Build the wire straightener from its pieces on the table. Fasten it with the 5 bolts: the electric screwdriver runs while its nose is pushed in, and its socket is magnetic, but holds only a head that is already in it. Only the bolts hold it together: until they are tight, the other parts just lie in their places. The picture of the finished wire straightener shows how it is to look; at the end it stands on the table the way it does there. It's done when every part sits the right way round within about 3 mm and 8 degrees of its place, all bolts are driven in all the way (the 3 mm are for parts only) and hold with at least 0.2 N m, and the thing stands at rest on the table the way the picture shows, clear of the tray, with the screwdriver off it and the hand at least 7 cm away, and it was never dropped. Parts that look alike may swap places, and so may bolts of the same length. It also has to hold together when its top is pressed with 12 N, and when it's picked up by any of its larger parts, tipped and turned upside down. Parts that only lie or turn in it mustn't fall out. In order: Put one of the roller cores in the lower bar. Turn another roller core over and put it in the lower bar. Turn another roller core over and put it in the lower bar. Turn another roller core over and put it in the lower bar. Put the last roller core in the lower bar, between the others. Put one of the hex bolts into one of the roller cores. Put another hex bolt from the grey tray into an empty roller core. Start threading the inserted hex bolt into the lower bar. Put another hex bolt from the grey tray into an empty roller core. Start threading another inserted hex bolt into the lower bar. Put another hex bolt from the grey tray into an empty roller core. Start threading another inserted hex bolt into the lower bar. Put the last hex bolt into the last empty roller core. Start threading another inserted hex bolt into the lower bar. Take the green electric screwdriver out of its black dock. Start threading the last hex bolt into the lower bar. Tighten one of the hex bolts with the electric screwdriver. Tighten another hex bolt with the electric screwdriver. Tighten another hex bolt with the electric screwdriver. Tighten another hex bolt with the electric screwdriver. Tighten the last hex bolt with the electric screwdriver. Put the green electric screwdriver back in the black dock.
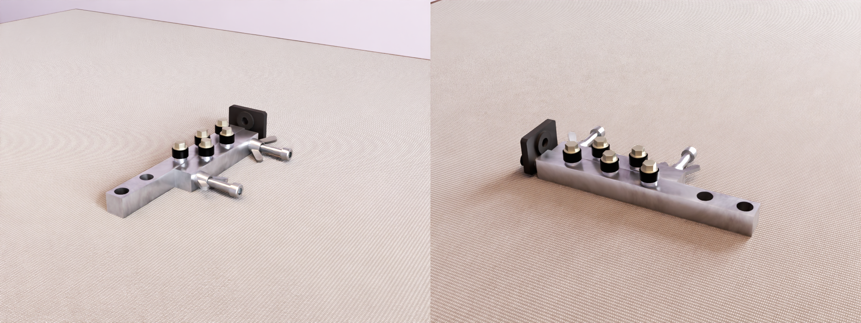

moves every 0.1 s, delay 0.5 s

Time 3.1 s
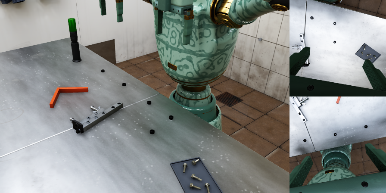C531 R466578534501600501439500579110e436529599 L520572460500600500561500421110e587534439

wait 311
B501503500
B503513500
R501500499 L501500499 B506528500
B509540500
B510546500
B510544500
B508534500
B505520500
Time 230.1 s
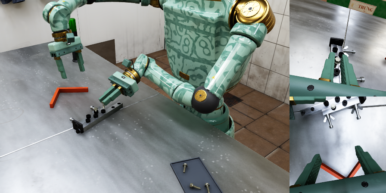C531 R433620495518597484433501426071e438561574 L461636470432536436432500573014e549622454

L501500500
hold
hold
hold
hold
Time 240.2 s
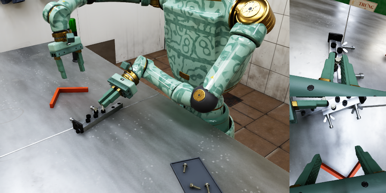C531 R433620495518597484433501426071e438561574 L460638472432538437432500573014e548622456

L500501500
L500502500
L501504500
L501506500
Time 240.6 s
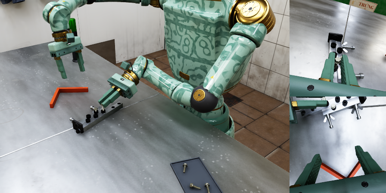C531 R433620495518597484433501426071e438561574 L460638472433538437432500573014e548622456

L500500500500500500500
L500500500501500499500
hold
hold
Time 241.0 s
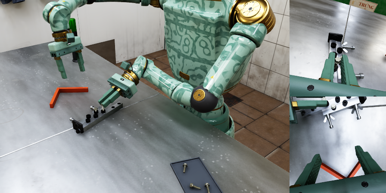C531 R433620495518597484433501426071e438561574 L460638472432538437432500573014e548622456

hold
hold
hold
L501500500500500499500
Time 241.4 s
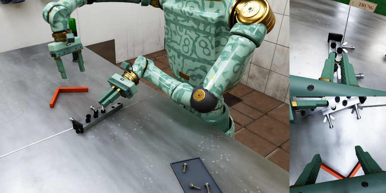C531 R433620495518597484433501426071e438561574 L460638472432538437432500573014e548623456

L501499500
L501498500
L501496499
L502494498
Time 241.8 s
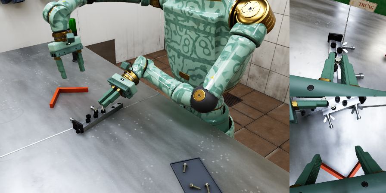C531 R433620495518597484433501426071e438561574 L460638472432538437432500573014e548623456

L503494497
L504495497
L503496498
hold
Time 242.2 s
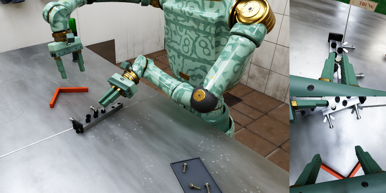C531 R433620495518597484433501426071e438561574 L460638472433539437432500573014e548623456

hold
L501499500
hold
hold
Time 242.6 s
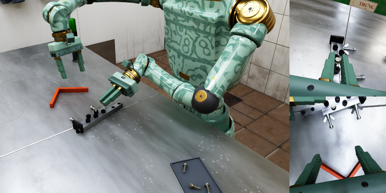C531 R433620495518597484433501426071e438561574 L461636471433539437432500573014e549623454

L500499500
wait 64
L500500501
L498501501499500501500
L497502502498500501500
L498502503498501502500
L498502504499501502500
L498503503499500502500
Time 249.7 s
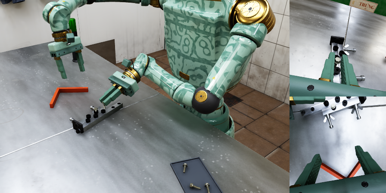C531 R433620495518597484433501426071e438561574 L461635471433539437432500573014e549623455

L499503502
L500503501
L500503500
L500503500
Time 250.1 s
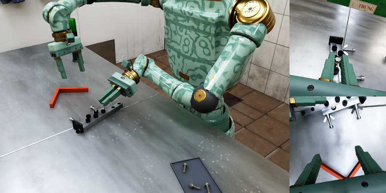C531 R433620495518597484433501426071e438561574 L460637472431536436432500573014e549622455

L501503501
L501505501
L500500500
hold
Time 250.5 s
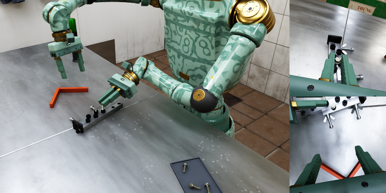C531 R433620495518597484433501426071e438561574 L460638472431534436432500573014e548622456

L500500500
hold
hold
hold
